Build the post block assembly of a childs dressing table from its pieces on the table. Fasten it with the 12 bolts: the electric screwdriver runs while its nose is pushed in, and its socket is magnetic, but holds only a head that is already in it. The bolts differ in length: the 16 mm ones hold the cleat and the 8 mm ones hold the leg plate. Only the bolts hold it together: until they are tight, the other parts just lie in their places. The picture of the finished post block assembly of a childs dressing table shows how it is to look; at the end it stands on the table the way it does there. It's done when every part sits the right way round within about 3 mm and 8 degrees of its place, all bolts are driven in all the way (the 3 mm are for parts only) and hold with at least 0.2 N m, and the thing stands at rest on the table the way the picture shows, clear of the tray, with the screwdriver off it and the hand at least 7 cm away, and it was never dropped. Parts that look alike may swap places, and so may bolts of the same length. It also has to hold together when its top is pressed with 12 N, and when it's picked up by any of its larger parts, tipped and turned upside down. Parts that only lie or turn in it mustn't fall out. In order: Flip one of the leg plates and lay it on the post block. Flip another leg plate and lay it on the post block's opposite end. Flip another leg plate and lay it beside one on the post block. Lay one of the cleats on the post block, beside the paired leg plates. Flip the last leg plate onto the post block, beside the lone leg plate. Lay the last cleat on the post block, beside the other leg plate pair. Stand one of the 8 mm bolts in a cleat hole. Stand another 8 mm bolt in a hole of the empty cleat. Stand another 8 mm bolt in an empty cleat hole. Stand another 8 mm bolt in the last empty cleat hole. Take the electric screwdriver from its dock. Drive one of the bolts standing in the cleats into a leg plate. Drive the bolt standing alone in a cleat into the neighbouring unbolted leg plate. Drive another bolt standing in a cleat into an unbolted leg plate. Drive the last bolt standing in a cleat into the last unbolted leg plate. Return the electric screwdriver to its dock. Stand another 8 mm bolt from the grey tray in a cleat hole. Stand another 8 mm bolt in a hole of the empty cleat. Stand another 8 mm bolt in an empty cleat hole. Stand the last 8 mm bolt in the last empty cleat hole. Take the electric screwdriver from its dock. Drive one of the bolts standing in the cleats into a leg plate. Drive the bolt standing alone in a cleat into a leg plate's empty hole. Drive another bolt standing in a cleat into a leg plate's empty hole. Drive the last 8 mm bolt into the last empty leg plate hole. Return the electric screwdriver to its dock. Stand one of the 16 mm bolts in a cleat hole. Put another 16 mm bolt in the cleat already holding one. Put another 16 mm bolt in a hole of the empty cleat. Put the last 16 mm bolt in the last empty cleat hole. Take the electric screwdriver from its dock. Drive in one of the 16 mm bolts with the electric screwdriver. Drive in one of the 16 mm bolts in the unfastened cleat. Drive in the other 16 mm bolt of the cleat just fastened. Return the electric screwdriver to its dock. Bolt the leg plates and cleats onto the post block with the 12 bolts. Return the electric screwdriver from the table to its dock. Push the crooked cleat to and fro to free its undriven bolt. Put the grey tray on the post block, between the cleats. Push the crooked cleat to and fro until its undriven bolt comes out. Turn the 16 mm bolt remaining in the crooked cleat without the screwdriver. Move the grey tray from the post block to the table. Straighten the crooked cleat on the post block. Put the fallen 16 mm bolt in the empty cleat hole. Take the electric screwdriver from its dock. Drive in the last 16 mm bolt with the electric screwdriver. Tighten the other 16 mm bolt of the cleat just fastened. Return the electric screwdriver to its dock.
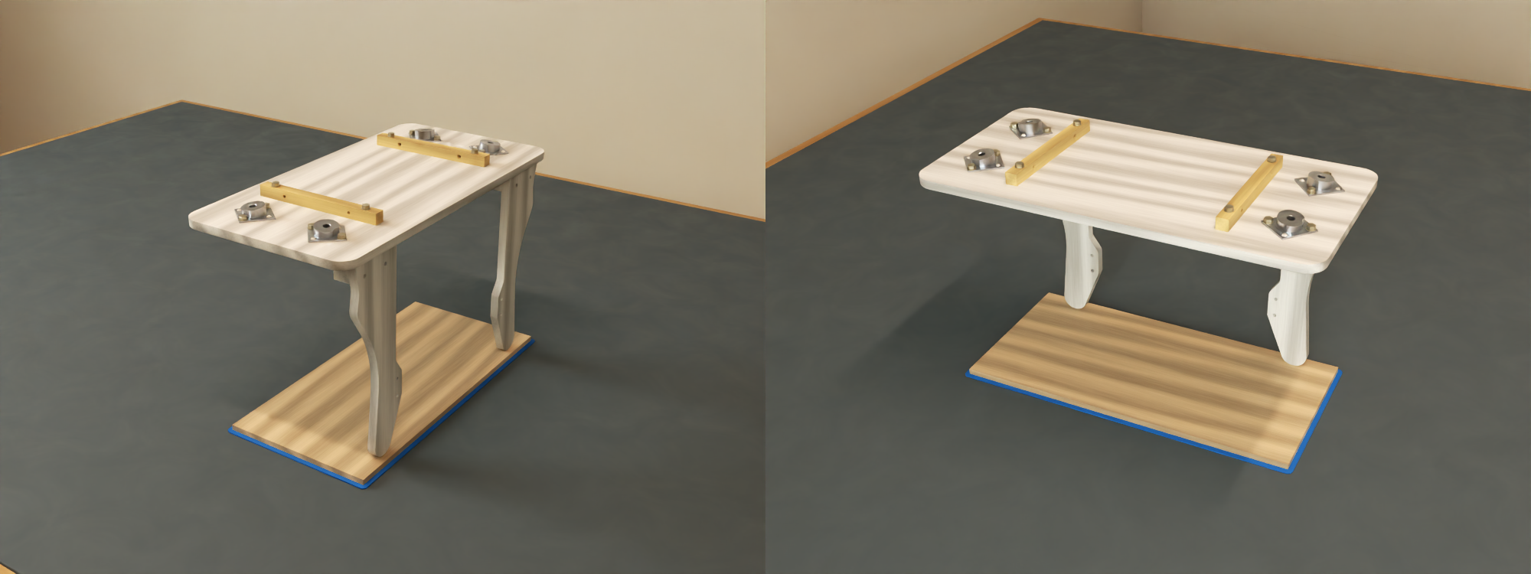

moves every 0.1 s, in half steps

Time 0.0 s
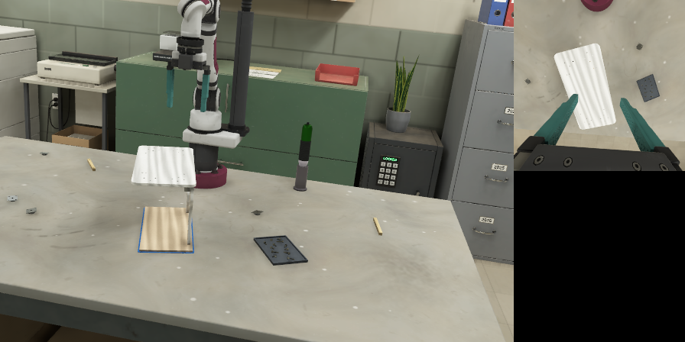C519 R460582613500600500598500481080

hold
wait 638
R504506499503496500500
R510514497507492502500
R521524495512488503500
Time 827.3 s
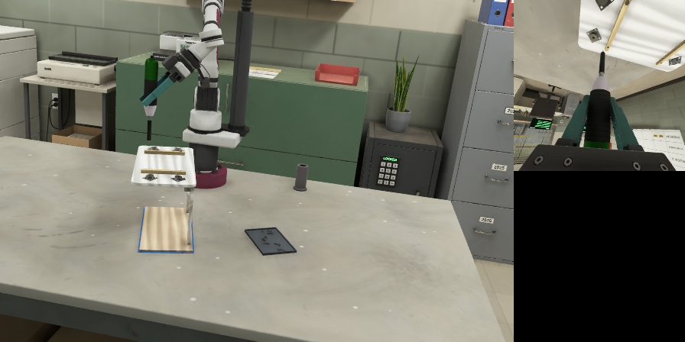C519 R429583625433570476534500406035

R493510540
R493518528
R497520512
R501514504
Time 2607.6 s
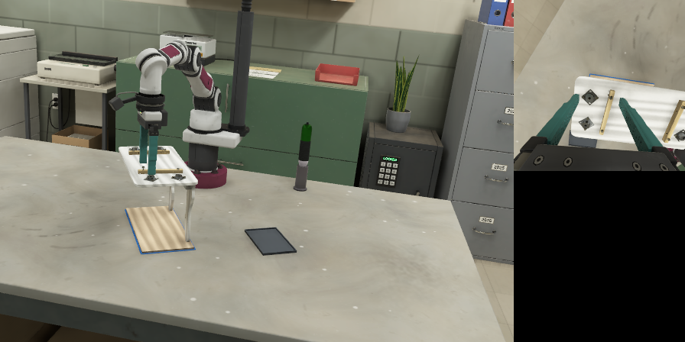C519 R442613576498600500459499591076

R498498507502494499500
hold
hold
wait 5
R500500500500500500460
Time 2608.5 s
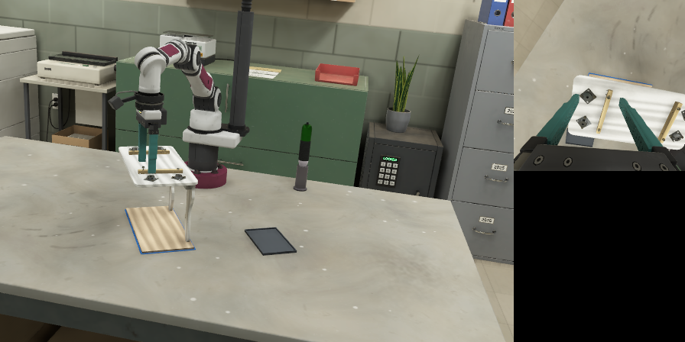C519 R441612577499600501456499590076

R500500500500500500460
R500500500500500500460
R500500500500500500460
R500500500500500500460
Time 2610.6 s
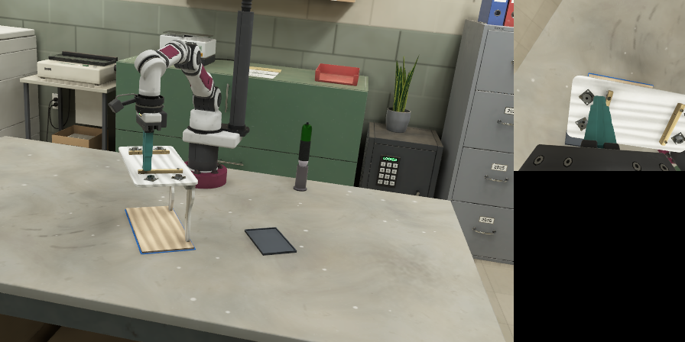C519 R441614577499600501456499590000

R500518500
R500514500
R499508498
hold
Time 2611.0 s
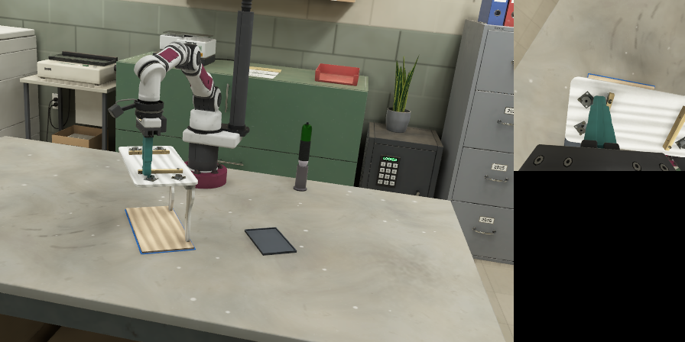C519 R441617577499600501456499590000

R500502500
hold
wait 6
R500502500500500500522
hold
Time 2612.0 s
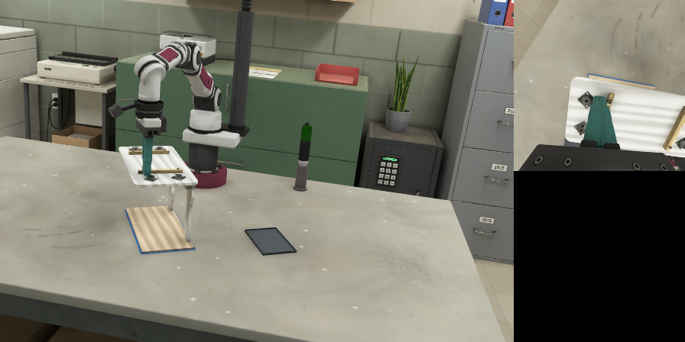C519 R441617577499600501456499590000

hold
hold
hold
hold
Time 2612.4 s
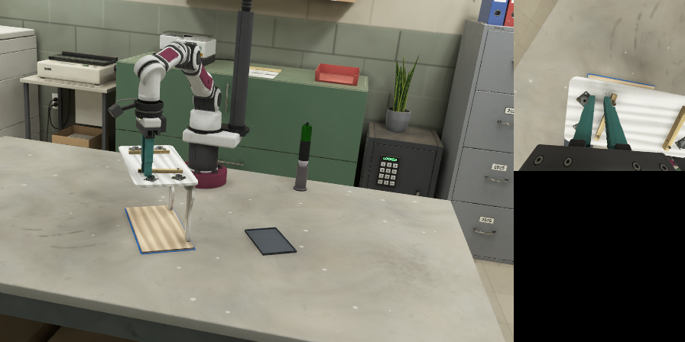C519 R441617577499600501456499590016

hold
hold
hold
hold
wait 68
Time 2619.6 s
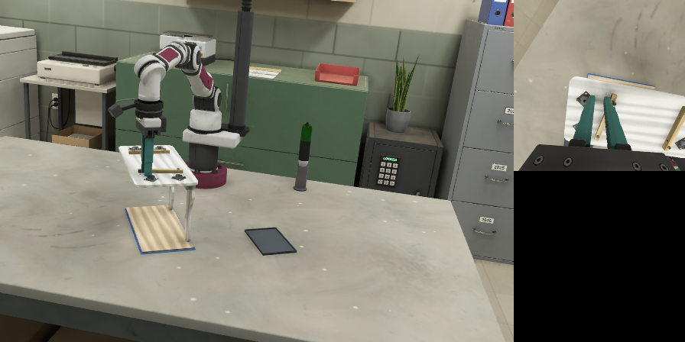C519 R441617577499600501456499590016

R500502497500500500490
hold
hold
hold
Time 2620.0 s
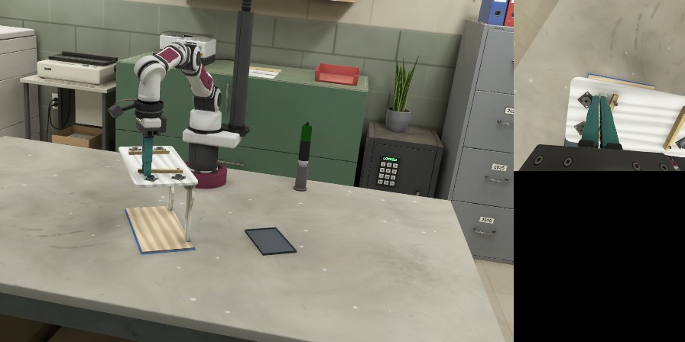C519 R441617577499600501456499590002

hold
hold
hold
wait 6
R500500500
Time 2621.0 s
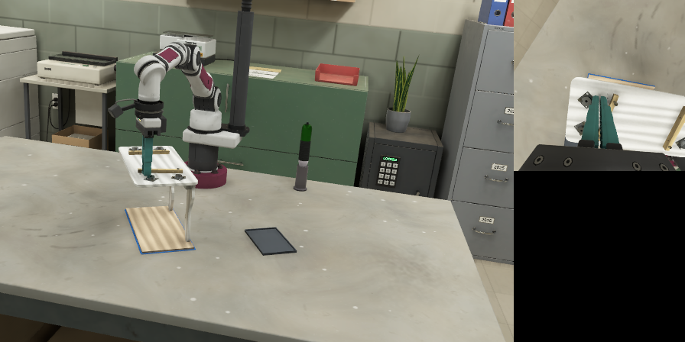C519 R441617577499600501456499590002

R500494500
R500484500
R500476497498502501500
R502474496500504500500
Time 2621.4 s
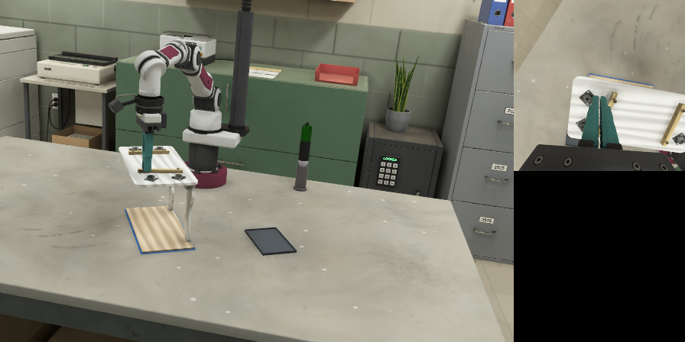C519 R441613577499600500457499590002

R504482492500506500500
R504494492500508500500
hold
hold
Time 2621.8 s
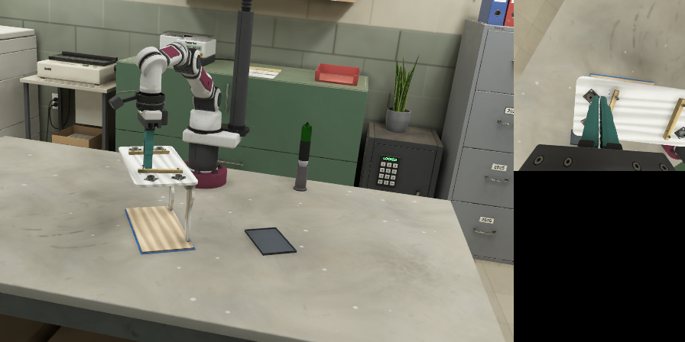C519 R442612575499600501460499592002

hold
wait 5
R500500500500500500540
R500500500500500500540
R500500500500500500540
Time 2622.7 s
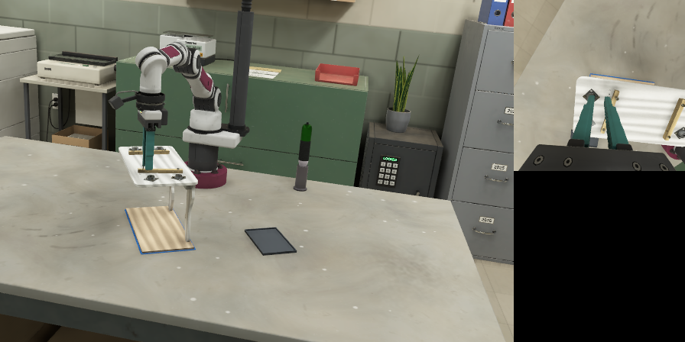C519 R442612575499600501460499592025

R500500500500500500540
R500500500500500500540
R500500500500500500532
hold
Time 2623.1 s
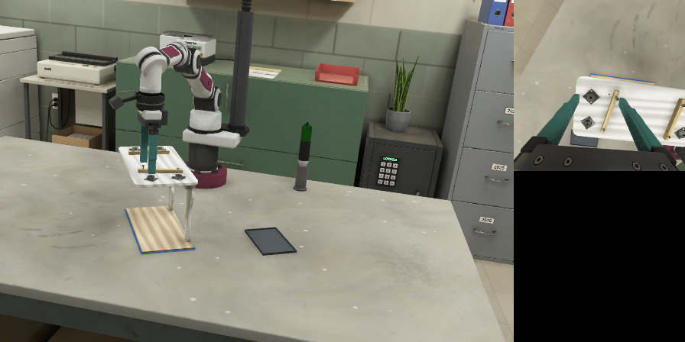C519 R442612575499600501460499592075

hold
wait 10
R500506500
R500512500
R500518500
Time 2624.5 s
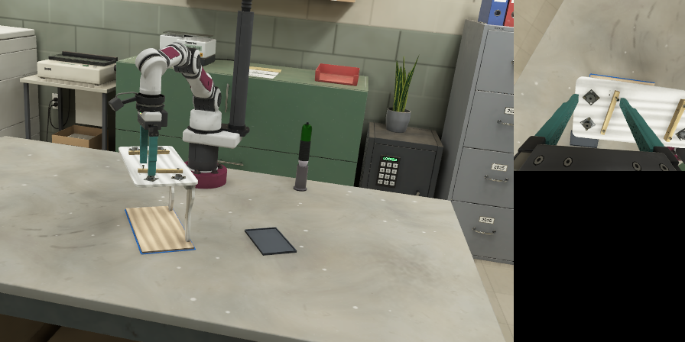C519 R442613575499600501460499592079

R500520500
R500524500
R500528500
R502530499
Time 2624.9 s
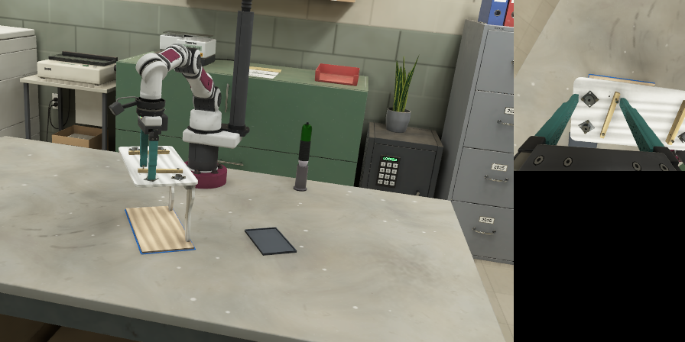C519 R442617576498600502460498592079

R500508497
hold
hold
hold
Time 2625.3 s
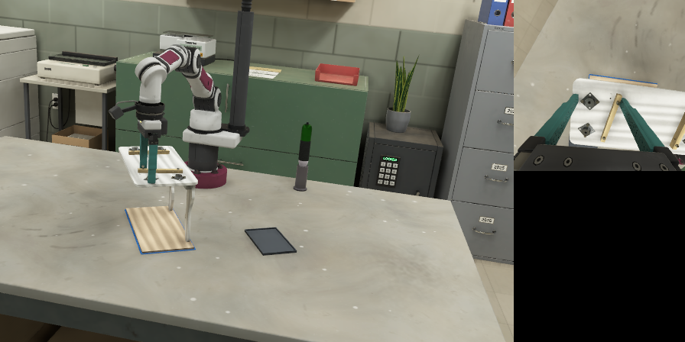C519 R442618576499600501460499592079

hold
hold
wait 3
R499500498500500500483
hold
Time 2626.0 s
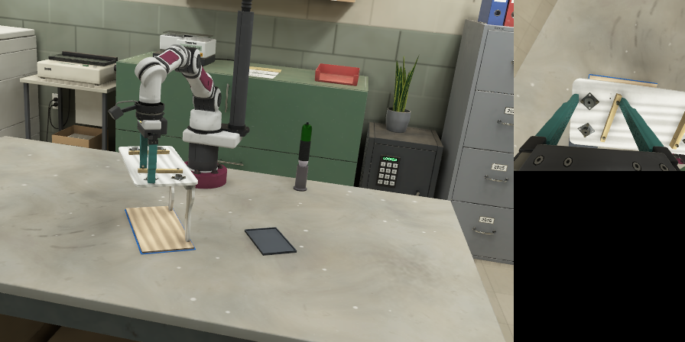C519 R442618576499600501460499592071

hold
hold
hold
hold
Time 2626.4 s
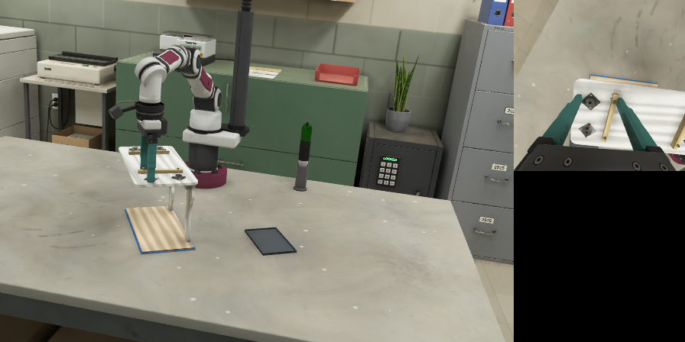C519 R442618575499600501461499592066

R498500501500500500506
hold
hold
hold
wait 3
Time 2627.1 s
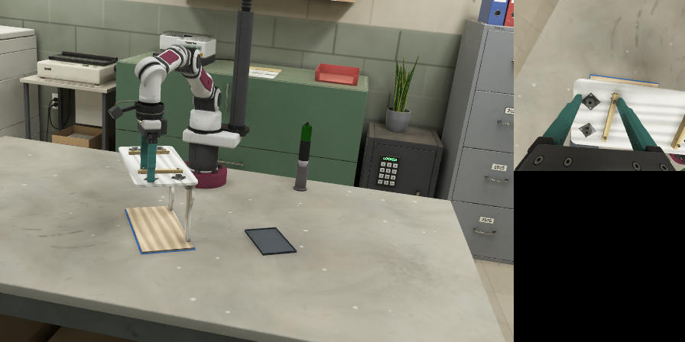C519 R442618575499600500461499592066

hold
hold
hold
hold
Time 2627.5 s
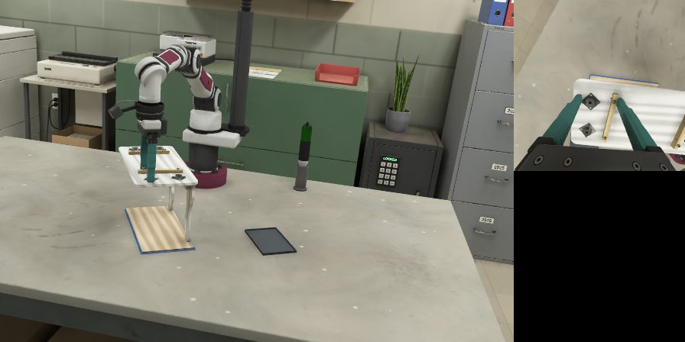C519 R442618575499600500461499592066

hold
hold
hold
hold
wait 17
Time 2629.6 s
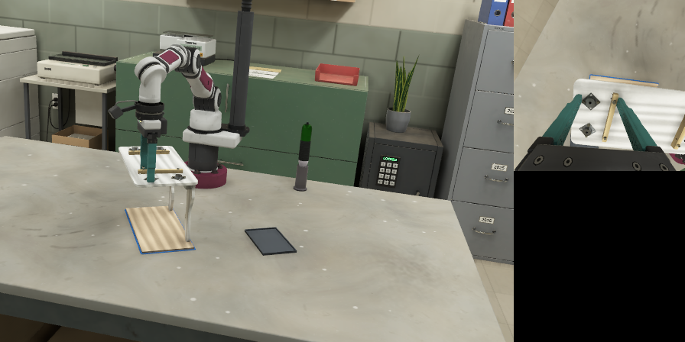C519 R442618575499600500461499592066

hold
hold
hold
hold
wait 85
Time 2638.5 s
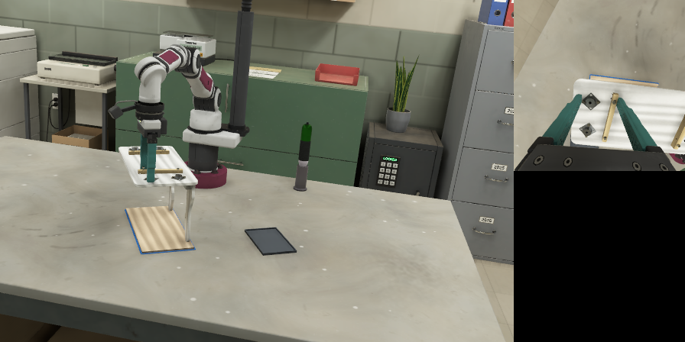C519 R442618575499600500461499592066

hold
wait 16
R500500503500498500514
R500500503500498500510
hold
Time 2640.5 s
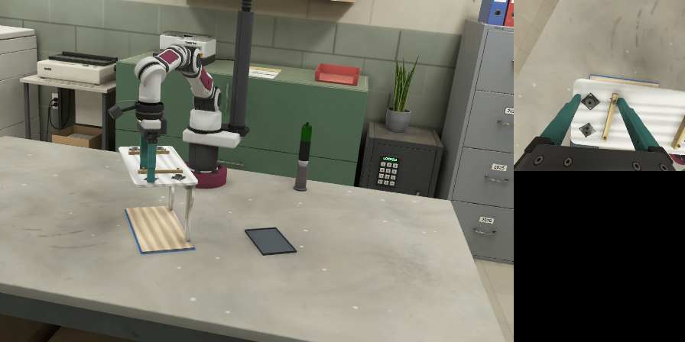C519 R442618575499600500461500592077

R500500500
hold
hold
hold
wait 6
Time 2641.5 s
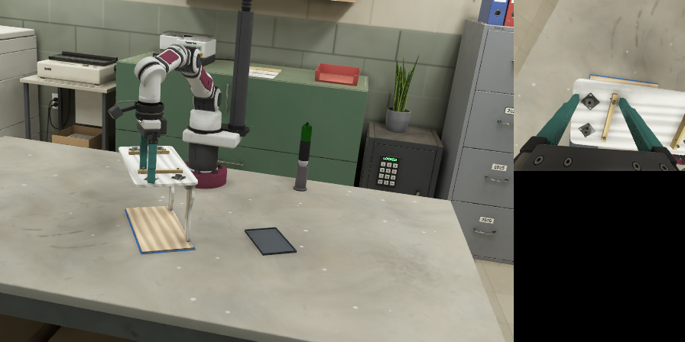C519 R442618575499600500460499592076

R500494500
R501486502
R501476502500498500500
R500472503500496500500
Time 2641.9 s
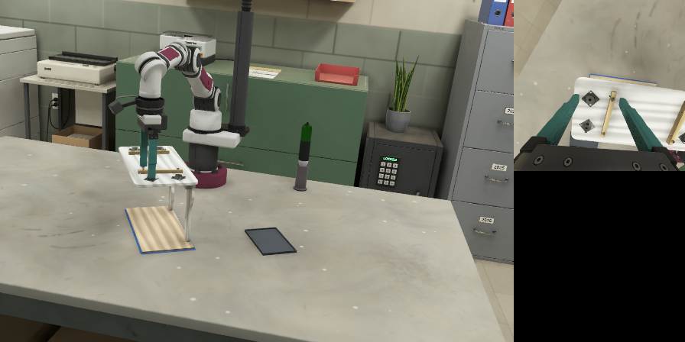C519 R442615576499600500460499592076

R498478504500494500500
R496490508501492502500
R499498508
hold
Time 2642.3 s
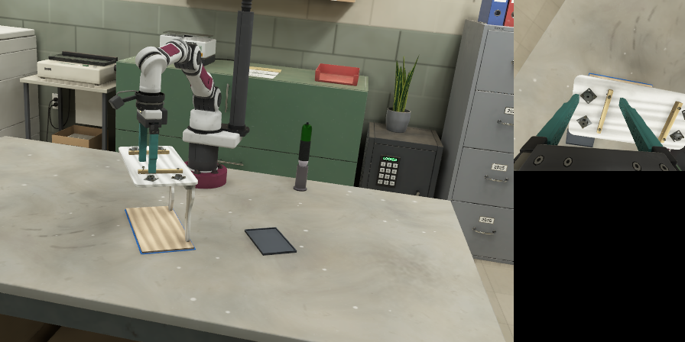C519 R442612577499600500456499590076

hold
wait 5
R498500501500498500460
R498500501500498500460
R500500500500500500460
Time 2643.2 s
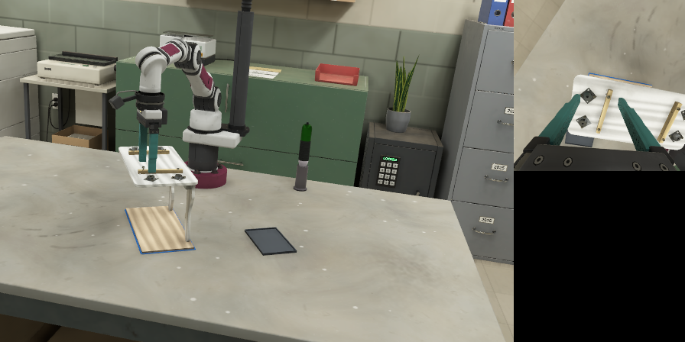C519 R442612577499600501455499589065

R500500500500500500460
R500500500500500500460
R500500500500500500463
hold
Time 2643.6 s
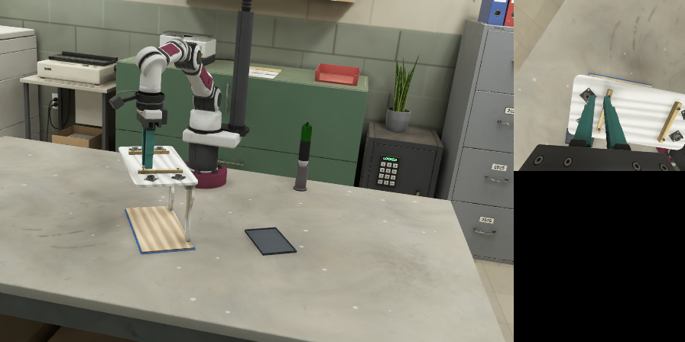C519 R442612577499600501455499589008

hold
hold
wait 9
R499504498
R499510498
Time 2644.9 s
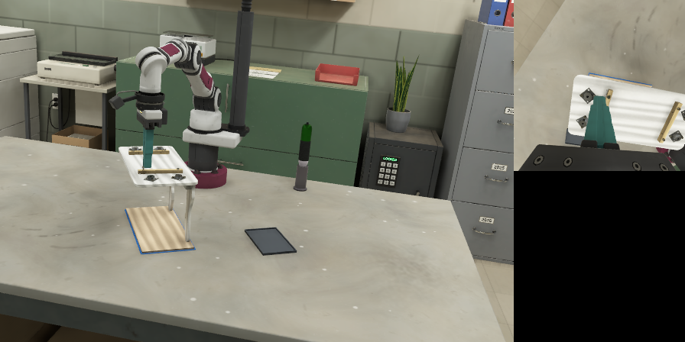C519 R442612577499600501455499589000

R500516500
R501518502
R502516499
R500514500
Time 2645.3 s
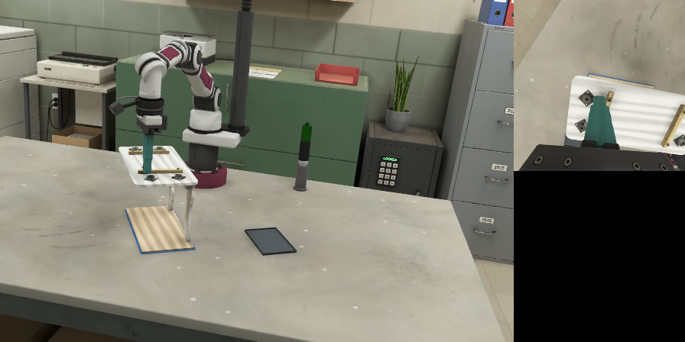C519 R442615577499600501455499589000

R499510498
hold
R500502500
hold
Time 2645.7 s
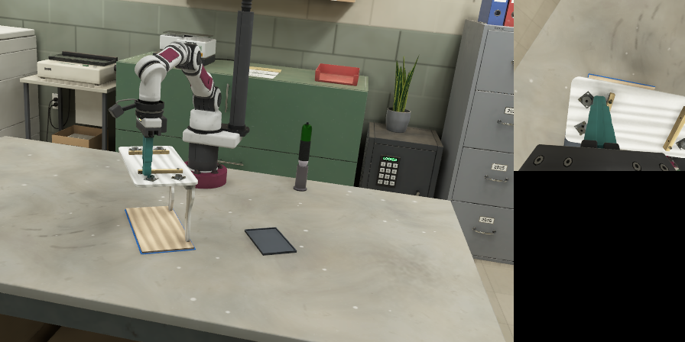C519 R441617577499600501455499589000

hold
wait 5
R500502500500500500522
hold
hold
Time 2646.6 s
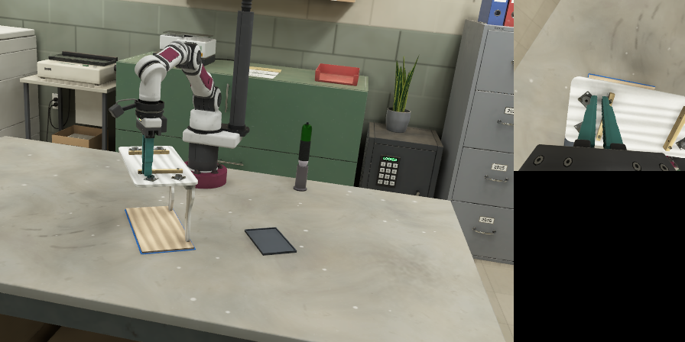C519 R441617577499600501455499590013

hold
hold
hold
hold
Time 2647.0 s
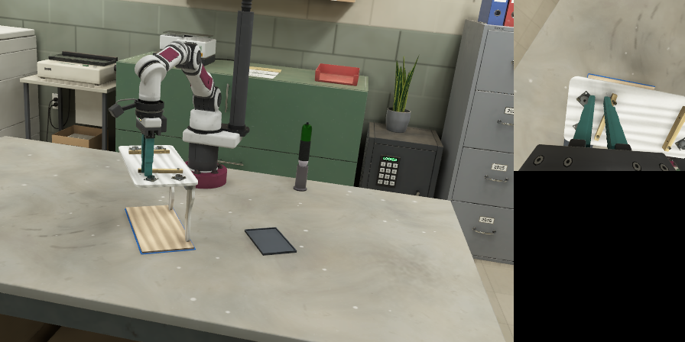C519 R441617577499600501455499589016

hold
hold
hold
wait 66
R502502499500502500491
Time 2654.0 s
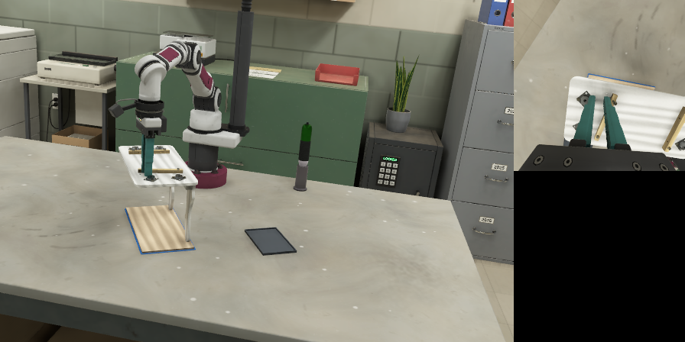C519 R441617577499600501455499589015

hold
hold
hold
R499502498
